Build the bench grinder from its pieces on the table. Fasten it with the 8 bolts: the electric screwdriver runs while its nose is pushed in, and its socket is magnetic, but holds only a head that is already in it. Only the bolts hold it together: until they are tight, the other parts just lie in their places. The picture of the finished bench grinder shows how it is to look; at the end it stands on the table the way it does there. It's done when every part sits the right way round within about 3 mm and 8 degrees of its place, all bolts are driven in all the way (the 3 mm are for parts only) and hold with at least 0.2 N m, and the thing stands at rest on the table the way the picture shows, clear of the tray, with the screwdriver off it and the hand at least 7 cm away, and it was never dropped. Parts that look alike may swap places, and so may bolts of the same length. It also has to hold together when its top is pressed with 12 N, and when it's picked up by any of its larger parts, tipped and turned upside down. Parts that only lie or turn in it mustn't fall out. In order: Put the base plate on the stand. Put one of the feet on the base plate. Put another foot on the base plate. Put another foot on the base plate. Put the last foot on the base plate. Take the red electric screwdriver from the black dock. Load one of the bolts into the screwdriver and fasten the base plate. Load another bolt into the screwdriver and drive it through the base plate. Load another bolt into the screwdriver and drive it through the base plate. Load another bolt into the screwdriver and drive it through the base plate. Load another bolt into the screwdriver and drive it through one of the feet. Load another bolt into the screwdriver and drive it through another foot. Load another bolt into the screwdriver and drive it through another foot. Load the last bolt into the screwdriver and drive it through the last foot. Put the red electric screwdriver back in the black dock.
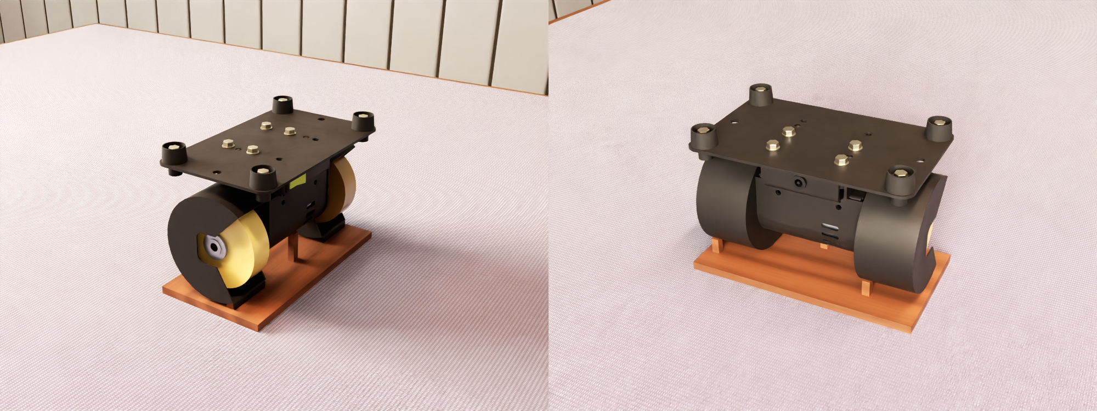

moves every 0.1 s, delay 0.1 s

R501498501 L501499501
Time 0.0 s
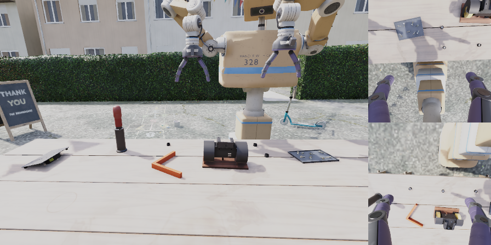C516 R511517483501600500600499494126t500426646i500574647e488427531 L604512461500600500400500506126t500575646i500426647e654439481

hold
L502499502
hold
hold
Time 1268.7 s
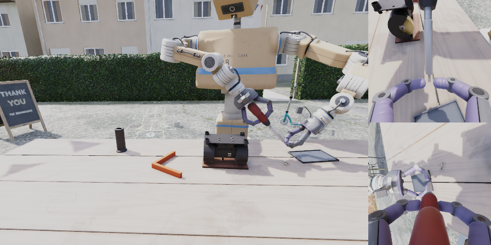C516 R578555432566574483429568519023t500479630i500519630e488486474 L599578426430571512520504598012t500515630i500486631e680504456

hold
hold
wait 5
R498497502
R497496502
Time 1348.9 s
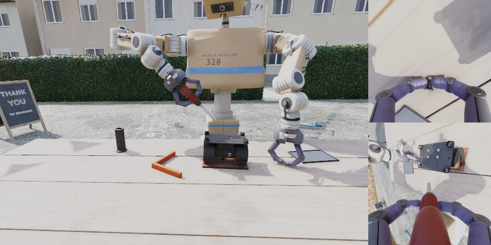C516 R511536441569572495428569506023t500479630i500519630e430471490 L592590410500600500423500564006t500512630i500489631e615488452

L504493503
L504493504t500501500i500498500
L504493504i500499500
L503494503
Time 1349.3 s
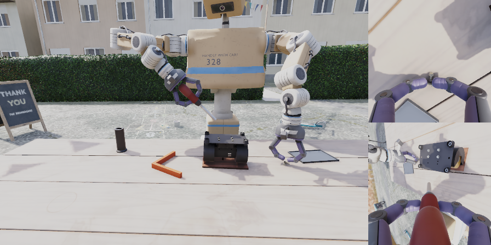C516 R511536441569572495428569506023t500479630i500519630e430471490 L594588411500600500423500563008t500512630i500488631e618485451

L502495503
hold
L501499502
hold
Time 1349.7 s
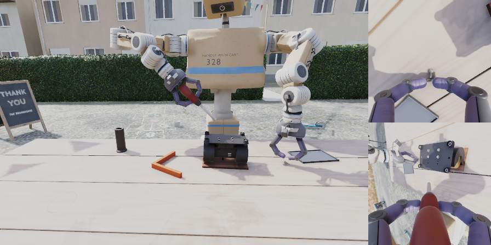C516 R511536442569572495428569506023t500479630i500519630e430471490 L594586411500600500423500563008t500513630i500488631e619484451

hold
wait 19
Lt500499500i500501500
Rt500514493 L501502502500503500500
L500505503500506500500
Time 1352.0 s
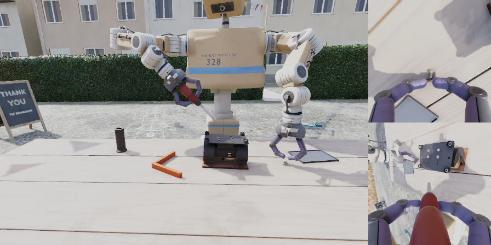C516 R511536441569572495428569506023t500479630i500519630e430471490 L594587411500600500424500565007t500512630i500488631e618485451

L500507503499507500500t500498499i500504498
L500507503499506500500t500499500i500501500
Ri500478486 L500507503500504500500
L500506502
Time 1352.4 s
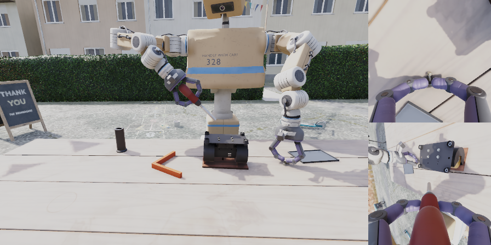C516 R512536442569572495428569506023t500480630i500519630e430471490 L593591412500600500430500571004t500511630i500490630e617487451

L500504502
L500502502
L499500500
L498499498
